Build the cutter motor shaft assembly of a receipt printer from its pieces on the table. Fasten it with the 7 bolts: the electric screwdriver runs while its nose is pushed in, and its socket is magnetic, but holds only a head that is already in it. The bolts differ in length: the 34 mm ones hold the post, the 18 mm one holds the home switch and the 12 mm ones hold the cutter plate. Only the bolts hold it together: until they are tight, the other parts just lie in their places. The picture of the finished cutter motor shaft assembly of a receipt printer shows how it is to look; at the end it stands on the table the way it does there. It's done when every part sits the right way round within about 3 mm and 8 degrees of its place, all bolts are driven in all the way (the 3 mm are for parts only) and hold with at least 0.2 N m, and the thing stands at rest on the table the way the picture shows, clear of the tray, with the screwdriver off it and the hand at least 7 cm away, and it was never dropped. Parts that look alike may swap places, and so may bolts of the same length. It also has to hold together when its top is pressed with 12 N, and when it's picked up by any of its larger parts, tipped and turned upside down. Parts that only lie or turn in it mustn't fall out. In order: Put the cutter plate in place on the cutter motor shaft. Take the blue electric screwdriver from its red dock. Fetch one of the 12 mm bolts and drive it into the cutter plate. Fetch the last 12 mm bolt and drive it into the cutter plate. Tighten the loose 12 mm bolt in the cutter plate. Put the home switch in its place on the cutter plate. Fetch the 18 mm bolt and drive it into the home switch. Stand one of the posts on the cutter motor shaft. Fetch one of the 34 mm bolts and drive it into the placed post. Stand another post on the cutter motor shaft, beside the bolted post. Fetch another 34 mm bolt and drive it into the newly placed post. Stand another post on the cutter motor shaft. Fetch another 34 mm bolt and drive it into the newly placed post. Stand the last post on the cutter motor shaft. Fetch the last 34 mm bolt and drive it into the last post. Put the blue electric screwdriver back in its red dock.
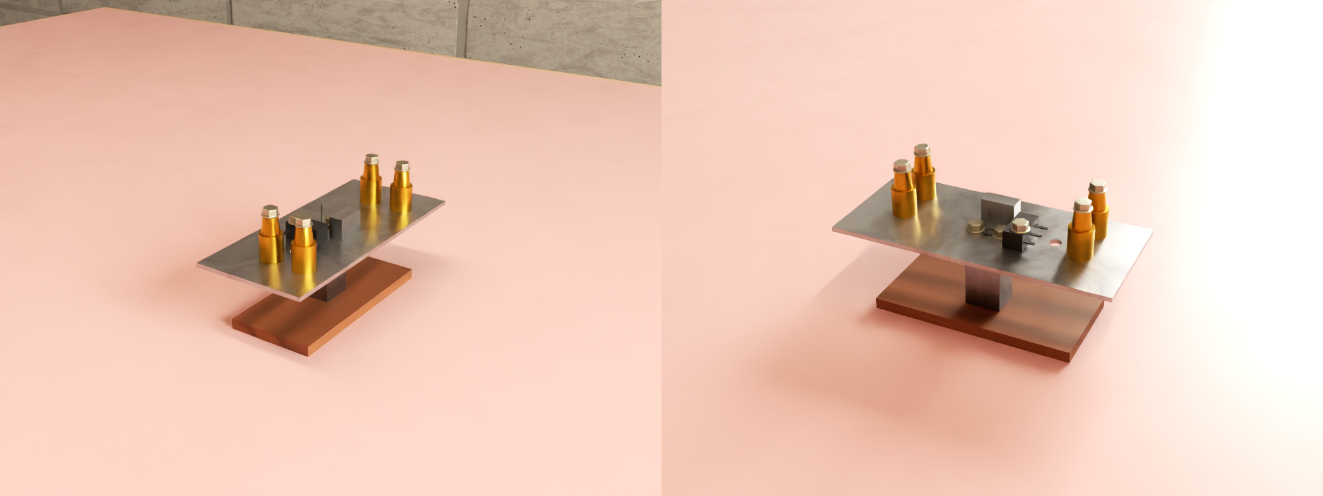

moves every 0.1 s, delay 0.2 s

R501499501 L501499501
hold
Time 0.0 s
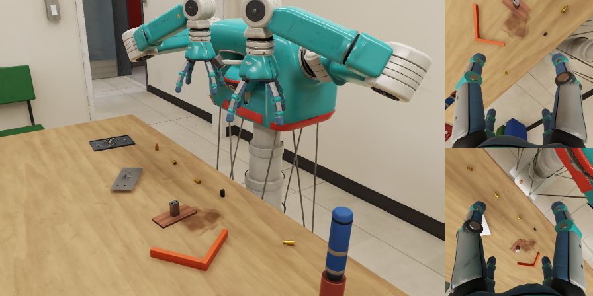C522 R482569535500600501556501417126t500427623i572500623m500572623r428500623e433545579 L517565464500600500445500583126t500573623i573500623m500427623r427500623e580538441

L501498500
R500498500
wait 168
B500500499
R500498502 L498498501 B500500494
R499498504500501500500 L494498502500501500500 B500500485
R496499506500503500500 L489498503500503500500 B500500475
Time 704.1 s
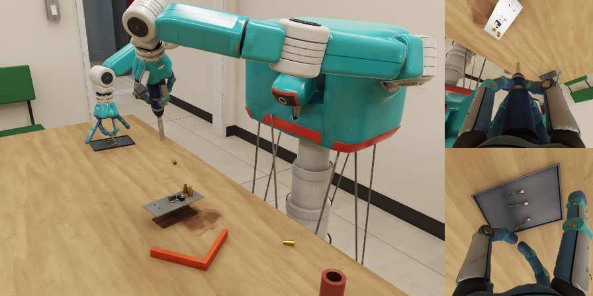C522 R398627586500600500582500443006t500489611i593500611m500508610r407500612e451541624 L459561476497586551420529447020t500516622i517500621m500483621r484500622e531526437

Rr498500498 Li462502468r538502467
Li462502468r538502467
Li462502468r538502467
Li462502468r538502467
Li462502468r538502467
Li462502468r538502467
Li462502468r538502467
Li462502468r538502467
Li462502468r538502467
Li462502468r538502467
Li462502468r538502467
Li462502468r538502467
Li462502468r538502467
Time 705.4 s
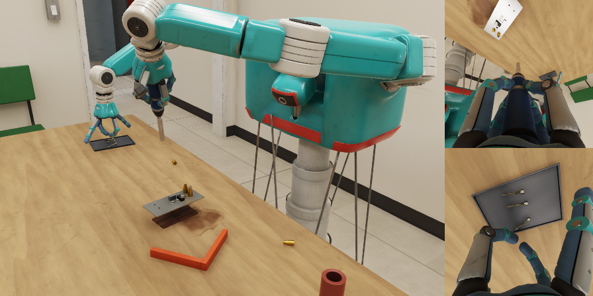C522 R398627586500600500582500443007t500490611i596500609m500510611r404500608e451541624 L459561476497586551420529447020t500516622i517500621m500483621r484500622e531526437

Li462502468r538502467
Li462502468r538502467
Li462502468r538502467
Li462502468r538502467
Li462502468r538502467
Li462502468r538502467
Li462502468r538502467
Li462502468r538502467
Li462502468r538502467
Lt500471478i462502467r538502466
Li462502467r538502466
Li462502467r538502466
Li462503467r538502466
Li462503468r538502467
Li462503468r538502467
Li462503467r538502466
Li462503467r538502466
Li462503467r538503466
Li462503468r538503467
Li462503468r538503467
Li462503468r538503467
Li462503467r538503466
Li462503467r538503466
Li462503468r538503467
Li462503468r538503467
Li462503468r538503467
Li462503468r538503467
Li462503468r538503467
Li462503468r538503467
Li462503468r538503467
Li462503468r538503467
Li462503468r538503467
Li462503468r538503467
Li462503468r538503467
Li462503468r538503467
Li462503468r538503467
Li462503468r538503467
Li462503468r538503467
Li462503468r538503467
Li462503468r538503467
Li462503468r538503467
Li462503468r538503467
Li462503468r538503467
R501500501 Li462503468r538503467
R503506504 Li462503468r538503467
R505514508 Li462503468r538503467
R506519509501500500500 Li462503468r538503467
R505520507 Li462503468r538503467
R504515504 Li462503468r538503467
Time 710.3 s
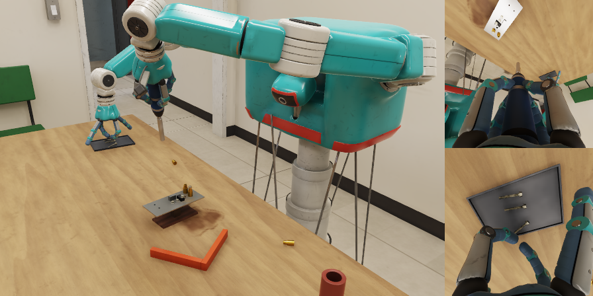C522 R399630587500600500582500443007t500490611i596500609m500510611r404500608e451542625 L459561476497586551420529447020t500516622i517500621m500482621r484500622e531526437

R502508501 Li462503468r538503467
Li462503468r538503467
R500499500 Li462503468r538503467
Li462503468r538503467
R500499500m500502502 Li462503468r538503467
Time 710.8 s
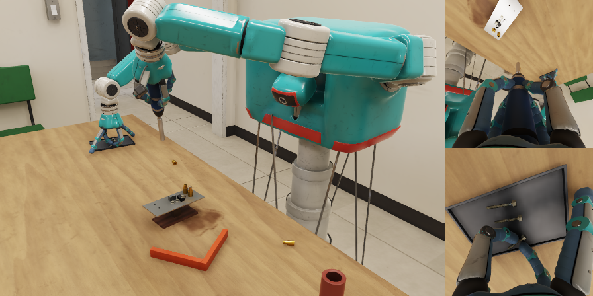C522 R400637589500600501582501443007t500490611i596500609m500510610r404500608e451546624 L459561476497586551420528447020t500516622i517500621m500482621r484500622e531526437

Li462503468r538503467
R500499500 Li462503468r538503467
Li462503468r538503467
R500500500 Li462503468r538503467
Rm500503503 Li462503468r538503467
Li462503468r538503467
Li462503468r538503467
Li462503468r538503467
Rm500504503 Li462503468r538503467
Li462503468r538503467
Li462503468r538503467
Li462503468m501537470r538503467
R500500500m500504504 Li462503468m501537470r538503467
R499500501 Li462503468m501537470r538503467
R499500502 Li462503468r538503467
R499500502m500504503 Li462503468r538503467
R499500502 Li462503468r538503467
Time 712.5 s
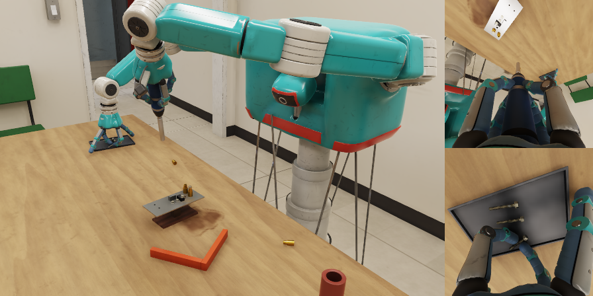C522 R399637589500600501582500443008t500490611i596500609m500511612r404500608e451546624 L459561476497586551420528447020t500516622i517500621m500482621r484500622e531526437

Rm500503502 Li462503468r538503467
R500501501 Li462503468r538503467
Rt500502500m500499501 Li462503468r538503467
Rt500505500m500494500 Li462503468r538503467
R501500500t500505500m500494499 Li462503468m501537470r538503467
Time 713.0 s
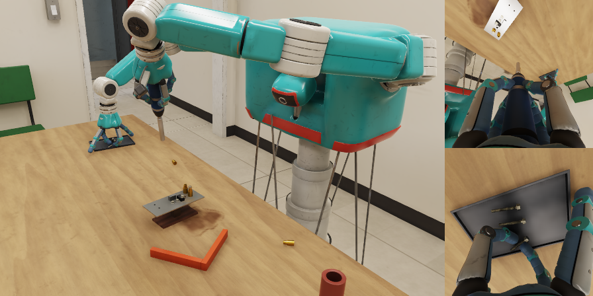C522 R398637590500600501582500443009t500490611i596500609m500512612r404500608e450546624 L459561476497586551420528447020t500516622i517500621m500482621r484500622e531526437

Rt500505500m500494499 Li462503468m501537470r538503467
Rt500501499m500498498 Li462503468m501537470r538503467
Rt500502497i498500502m500495496r502500502 Li462503468m501537470r538503467
Rt500504495i495500504m500492493r505500504 Li462503468m501537470r538503467
Rt500505496m500493495 Li462503468m501537470r538503467
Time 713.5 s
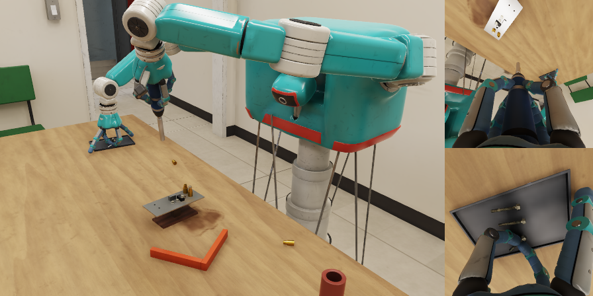C522 R399638590500600501582500443000t500494612i596500609m500507612r404500608e450546624 L459561476497586551420528447020t500516622i517500621m500482621r484500622e531526437

Rt500503499i495500504m500496498r505500504 Li462503468m501537470r538503467
Rt500503499i495500504m500495497r505500504 Li462503468m501537470r538503467
Rt500503498i495500504m500494496r505500504 Li462503468m501537470r538503467
Ri495500504r506500504 Li462503468m501537470r538503467
Rt500504497i495500504m500492495r506500504 Li462503468m501537470r538503467
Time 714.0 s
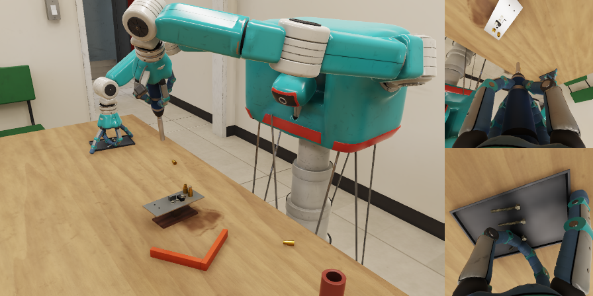C522 R399638590500600501582501443000t500495610i592500612m500507611r410500614e450546624 L459561476497586551420528447020t500516622i517500621m500482621r484500622e531526437

R500498500t500505497 Li462503468m501537470r538503467
R500497500r506500504 Li462503468m501537470r538503467
R500495500i495500504 Lt500471477i462503467r538503467
R500493500t500505496i495500504m500492494r506500503 Li462503467r538503467
R501491500i495500504r505500503 Li462503467r538503467
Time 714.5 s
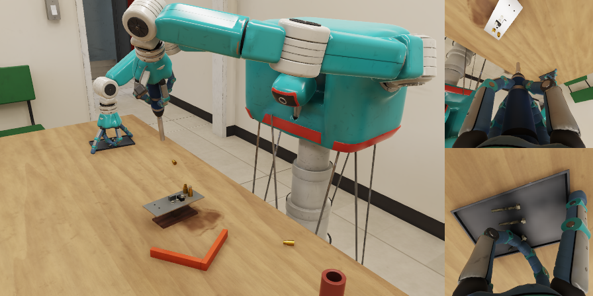C522 R398637590500600501582501443000t500495611i591500613m500506611r415500617e450546624 L459561476497586551420528447020t500516622i517500621m500482621r484500622e531526437

R501490501i495500503r504500502 Li462503468m501537470r538503467
R501492501r504500502 Li462503468m501537470r538503467
Li462503468m501537470r538503467
Ri496500502 Li462503468m501537470r538503467
Ri495500503r502500501 Li462503468m501537470r538503467
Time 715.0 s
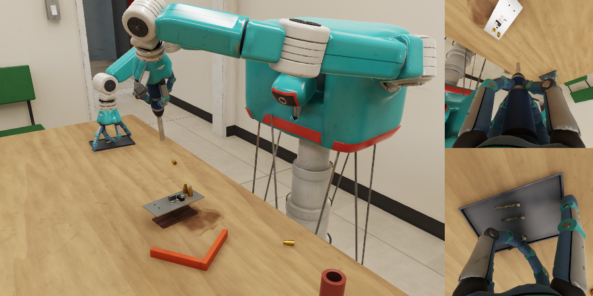C522 R399634590500600501582501443000t500495611i584500618m500506611r422500621e451544625 L459561476497586551420528447020t500516622i517500621m500482621r484500622e531526437

Ri495500503 Li462503468m501537470r538503467
Ri496500502 Li462503468m501537470r538503467
Li462503468m501537470r538503467
Rr501500500 Li462503468m501537470r538503467
Ri498500501 Li462503468m501537470r538503467
Li462503468m501537470r538503467
Ri498500501 Li462503468m501537470r538503467
Li462503468m501537470r538503467
Li462503468m501537470r538503467
Li462503467r538503467
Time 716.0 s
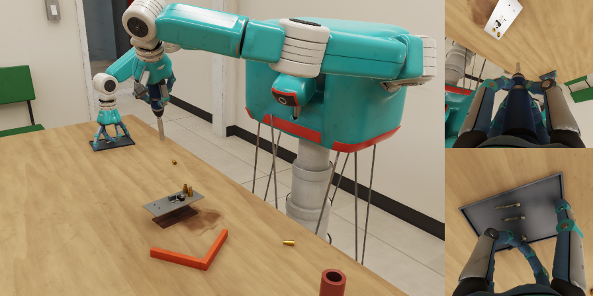C522 R399634590500600501582501443000t500495611i576500622m500506611r425500622e451544625 L459561476497586551420529447020t500516622i517500621m500482621r484500622e531526437

Li462503467r538503467
Li462503467r538503467
Li462503468m501537470r538503467
Li462503468m501537470r538503467
Li462503467r538503467
Li462503467r538503467
Li462503467r538503467
Li462503467r538503467
Li462503467r538503467
Li462503467r538503467
Li462503467r538503467
Li462503467r538503467
Li462503467r538503467
Li462503467r538503467
Li462503467r538503467
Li462503467r538503467
Li462503467r538503467
Li462503467r538503467
Li462503467r538503467
Li462503467r538503467
Li462503467r538503467
Li462503467r538503467
Li462503467r538503467
Li462503467r538503467
Li462503467r538503467
Li462503467r538503467
Li462503467r538503467
R500492501 Li462503467r538503467
R500483500 Li462503467r538503467
R502470498499502500500 Li462503467r538503467
R505457495498505500500 Li462503467r538503467
R510456488495512499500 Li462503467r538503467
R516462480492520498500 Li462503467r538503467
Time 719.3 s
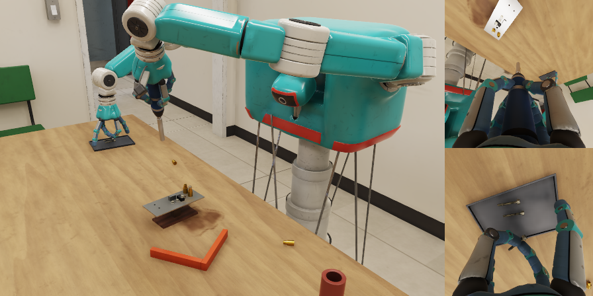C522 R398627589500600501581500442000t500495611i576500622m500506611r425500622e452541626 L459561476497586551420529447020t500516622i517500621m500482621r484500622e531526437

R520474476490526497500 Li462503467r538503467
R521485474490528497500 Li462503467r538503467
R521493473490528495500 Li462503467r538503467
R520497472489527494500e502495502 Li462503467r538503467
R520498473489527493500 Li462503467r538503467
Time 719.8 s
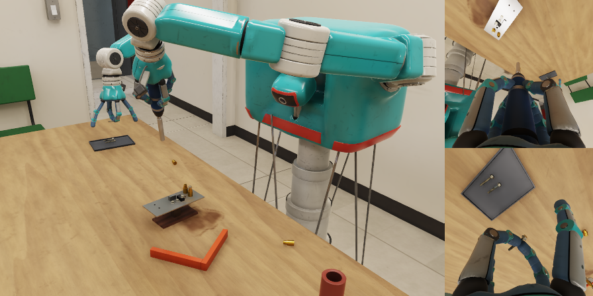C522 R407611578501599487554488417000t500495611i576500622m500506611r425500622e457532632 L459561476497586551420529447020t500516622i517500621m500482621r484500622e531526437

R521498474489527492500 Li462503467r538503467
R522499474489527490500 Li462503467r538503467
R521499473489526489500 Li462503467r538503467
R521499473490526488500 Li462503467r538503467
R521499472490526488500m500493495 Li462503467r538503467
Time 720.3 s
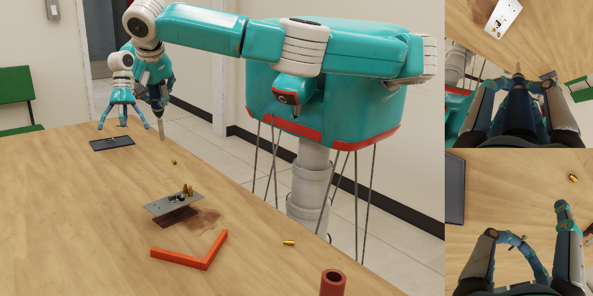C522 R417610562502594466503466406000t500495611i576500622m500506611r425500622e458530633 L459561476497586551420529447020t500516622i517500621m500482621r484500622e531526436

R521499472490525487500 Li462503467r538503467
R522498471489524485500 Li462503467r538503467
R522498472489523484500 Li462503467r538503467
R523499472490523484500e495504494 Li462503467r538503467
R522499472490522483500 Li462503467r538503467
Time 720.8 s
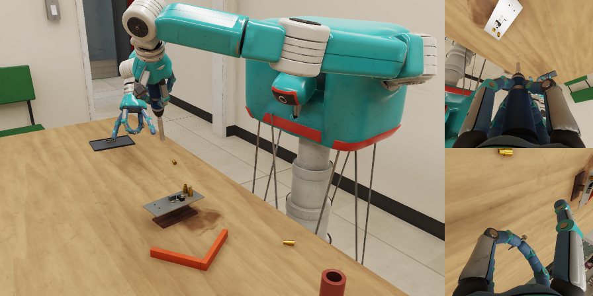C522 R428611546503585447451455425000t500495611i576500622m500506611r425500622e457532633 L459561476497586551420529447020t500516622i517500621m500482621r484500622e531526437

R521498472490522481500 Li462503467r538503467
R521499474490521481500 Li462503467m501537469r538503467
R520499474490519481500 Li462503467m501537469r538503467
R520499475491518481500 Li462503467r538503467
R521498475491517480500 Li462503467r538503467
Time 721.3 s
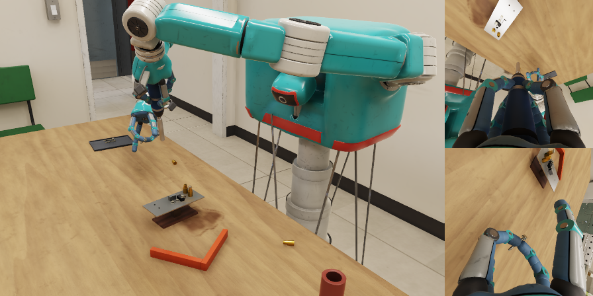C522 R440611531504572431414468461000t500495611i576500622m500506611r425500622e454536629 L459561476497586551420529447020t500516622i517500621m500482621r484500622e531526437

R521497475491516479500e499531498 Li462503467r538503467
R520498474491516478500 Li462503467m501537469r538503467
R518500475491516479500t500505495 Li462503467m501537469r538503467
R515502474492513482500 Li462503467m501537469r538503467
R511505476494509487500 Li462503467m501537469r538503467
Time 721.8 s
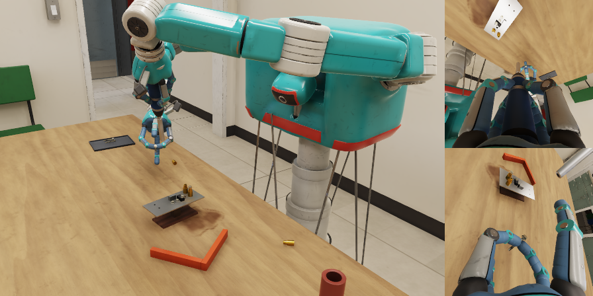C522 R451611516505558419400501494000t500495611i576500622m500506611r425500622e452550626 L459561476497586551420528447020t500516622i517500621m500482621r484500622e531526436

R505506482497504494500 Li462503467m501537469r538503467
R502505489 Li462503467m501537469r538503467
R501502495500500500500 Li462503467m501537469r538503467
R501499499 Li462503467m501537469r538503467
Li462503467m501537469r538503467
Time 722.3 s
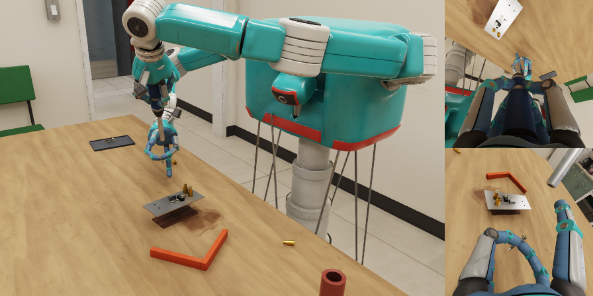C522 R455614505504549413402520507000t500495611i576500622m500506611r425500622e455569621 L459561476497586551420529447020t500516622i517500621m500482621r484500622e531526436

Li462503467m501537469r538503467
Li462503467m501537469r538503467
Li462503467m501537469r538503467
Li462503467m501537469r538503467
Li462503467m501537469r538503467
Li462503467m501537469r538503467
Li462503467m501537469r538503467
Li462503467m501537469r538503467
Li462503467m501537469r538503467
Li462503468m501537470r538503468
Li462503468m501537470r538503468
Li462503467m501537469r538503467
Li462503467m501537469r538503467
Li462503467m501537469r538503467
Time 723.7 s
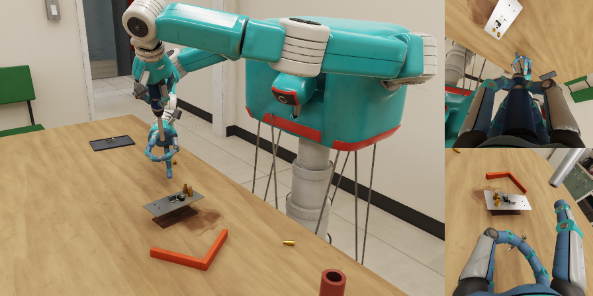C522 R455614504504550413402520507000t500495611i576500622m500506611r425500622e454570621 L459561476497586551420529447020t500516622i517500621m500482621r484500622e531526436

Li462503467m501537469r538503467
Li462503467m501537469r538503467
Li462503467m501537469r538503467
Li462503467m501537470r538503467
Li462503467m501537470r538503467
Li462503467m501537469r538503467
Li462503467m501537469r538503467
Li462503467m501537469r538503467
Li462503467m501537470r538503467
Li462503467m501537470r538503467
Li462503467m501537470r538503467
Li462503467m501537469r538503467
Li462503467m501537469r538503467
Li462503467m501537470r538503467
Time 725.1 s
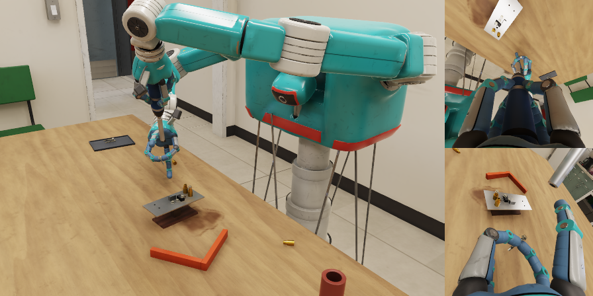C522 R455614504504549413402520507000t500495611i576500622m500506611r425500622e454570621 L459561476497586551420529447020t500516622i517500621m500482621r484500622e531526436

Li462503467m501537470r538503467
Li462503467m501537470r538503467
Li462503467m501537470r538503467
Li462503467m501537470r538503467
L501498501i462503467m501537470r538503467
L501504504500502501500i462503467m501537470r538503467
L500512507499503502500i462503467m501537470r538503467
L500520510499505503500i462503467m501537470r538503467
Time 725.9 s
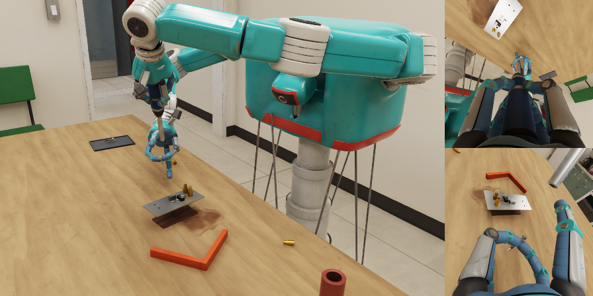C522 R455614504504549413402520507000t500495611i576500622m500506611r425500622e454570621 L459561476497586551420528447020t500516622i517500621m500482621r484500622e531526436

L501525513500506504500i462503467m501537470r538503467
L501522511500505503500i462503467m501537470r538503467
L501513508i462503467m501537470r538503467
L500505505i462503467m501537470r538503467
Li462503467m501537470r538503467
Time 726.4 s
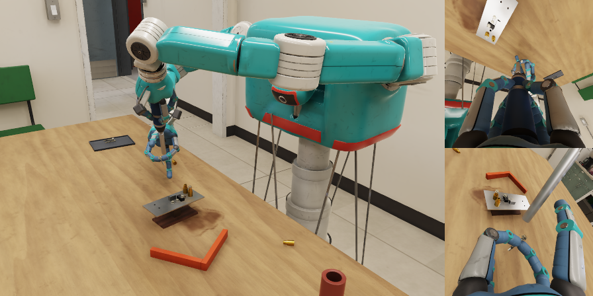C522 R455614504504550413402520507000t500495611i576500622m500506611r425500622e454570621 L459573481497586550414524454020t500516622i517500621m500482621r484500622e531532436

Li462503467m501537470r538503467
Li462503467m501537470r538503467
Li462503467m501537470r538503467
Li462503467m501537470r538503467
Li462503467m501537470r538503467
Li462503467m501537470r538503467
Lt500471478i462503467m501537470r538503467
Li462503467m501537470r538503467
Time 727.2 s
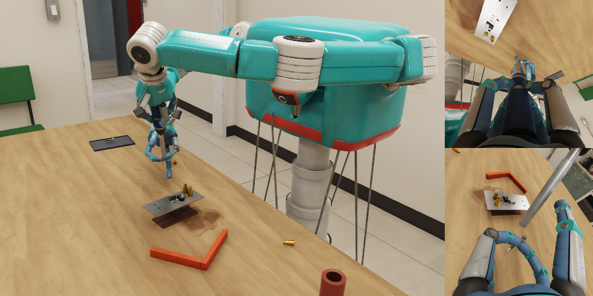C522 R455614504504550413402520507000t500495611i576500622m500506611r425500622e454570621 L459574482497586550414524454020t500516622i517500621m500482621r484500622e530533437

Li462503467m501537469r538503467
Li462503467m501536469r538503467
Li462503467m501536469r538504467
Li462503467m501536470r538504467
Li462503467m501536470r538504467
Li462503467m501536470r538504467
Li462503467m501536470r538504467
Li462503467m501536470r538504467
Li462503467m501536470r538504467
Li462503467m501536470r538504467
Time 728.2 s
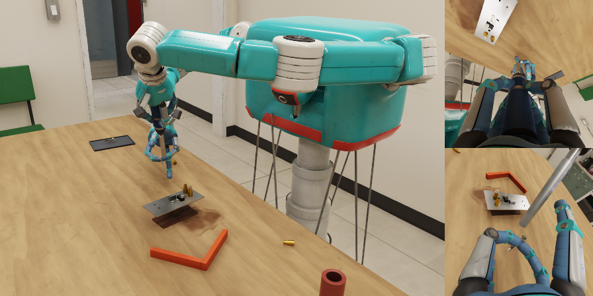C522 R455614504504549413402520507000t500495611i576500622m500506611r425500622e454570621 L459574482497586550414524454020t500516622i517500621m500482621r484500622e530533437

Li462503467m501536470r538504467
Li462503467m501536470r538504467
Li462503467m501536470r538504467
Li462503467m501536470r538504467
Li462503467m501536470r538504467
Li462504467m501536470r538504467
Li462504467m501536470r538504467
Li462504467m501536470r538504467
Li462504467m501536470r538504467
Li462504467m501536470r538504467
Li462504467m501536470r538504467
Li462504467m501536470r538504467
Li462504467m501536470r538504467
Li462504467m501536470r538504467
Li462504467m501536470r538504467
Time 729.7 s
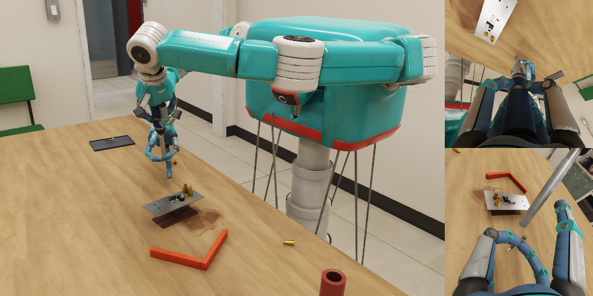C522 R455614504504549413402520507000t500495611i576500622m500506611r425500622e454570621 L459574482497586550414524454020t500516622i517500621m500482621r484500622e530533437

Li462504467m501536470r538504467
Li462504467m501536470r538504467
Li462504467m501536470r538504467
Li462504467m501536470r538504467
Li462504467m501536470r538504467
Rm500493496 Li462504467m501536470r538504467
Li462504467m501536470r538504467
Li462504467m501536470r538504467
Li462504467m501536470r538504467
Rt500506495 Li462504467m501536470r538504467
L498497501500501500500i462504467m501536470r538504467
L495497502i462504467m501536470r538504467
L495498503500501501500i462504467m501536470r538504467
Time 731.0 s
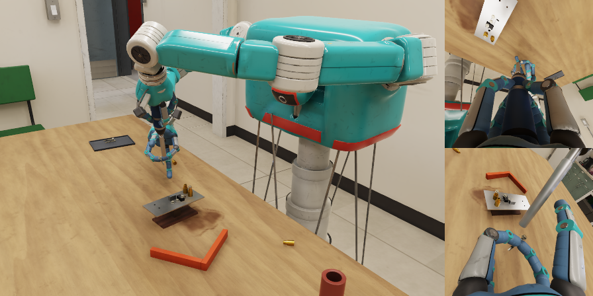C522 R455614504504550413402520507000t500495611i576500622m500506611r425500622e454570621 L459574482497586550414524454020t500516622i517500621m500482621r484500622e530533437

L496500503i462504467m501536470r538504467
R501498500 L497500502i462504467m501536470r538504467
L499500502i462504467m501536470r538504467
L500500502i462504467m501536470r538504467
L501500501i462504467m501536470r538504467
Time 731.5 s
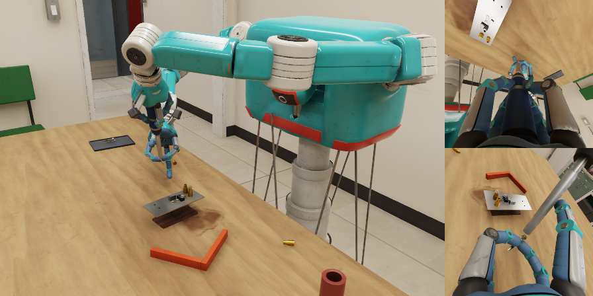C522 R455614504504550413402520507000t500495611i576500622m500506611r425500622e454570621 L456575483497586550413523456020t500516622i517500621m500482621r484500622e528534441

L501499501i462504467m501536470r538504467
L501499502i462504467m501536470r538504467
Li462504467m501536470r538504467
L501498501i462504467m501536470r538504467
L500498500i462504467m501536470r538504467
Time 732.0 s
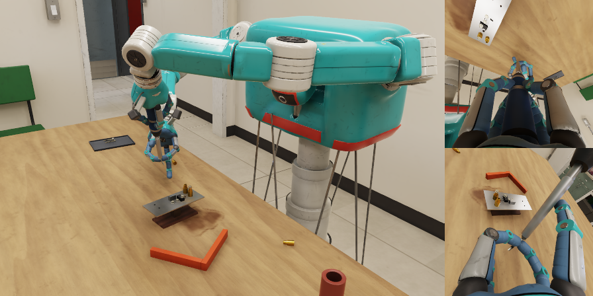C522 R455614504504550413402520507000t500495611i576500622m500506611r425500622e454570621 L456577484497586550413523456020t500516622i517500621m500482621r484500622e528534441

Li462504467m501536470r538504467
L500498501i462504467m501536470r538504467
Li462504467m501536470r538504467
Li462504467m501536470r538504467
L500498501i462504467m501536470r538504467
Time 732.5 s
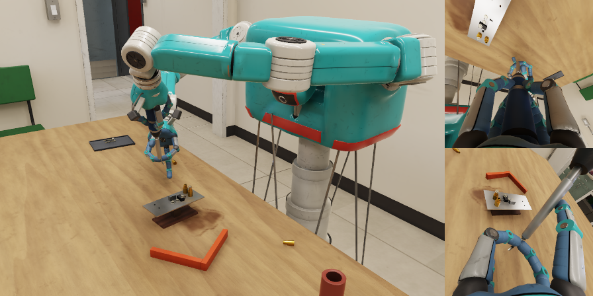C522 R455614504504550413402520507000t500495611i576500622m500506611r425500622e455570621 L456577484497586550414523455020t500516622i517500621m500482621r484500622e528535442

L500498501499497498500i462504467m501536470r538504467
L500498501500493496500t500471477i462504467m501536470r538504467
R501497501 L501497501500492496500i462504467m501536470r538504467
L501498501500492496500i462504467m501536470r538504467
L501498501500492496500i462504467m501536470r538504467
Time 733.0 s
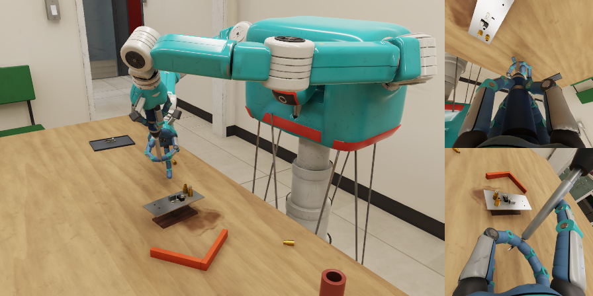C522 R455614504504550413402520507000t500495611i576500622m500506611r425500622e455570621 L455577484497586550418527450020t500516622i517500621m500482621r484500622e528535443

L501498501500492496500i462504467m501536470r538504467
L501498501500492496500t500471478i462504467m501536470r538504467
L501498501500492495500i462504467m501536470r538504467
L500498501500492495500i462504467m501536470r538504467
L501498501500493496500i462504467m501536470r538504467
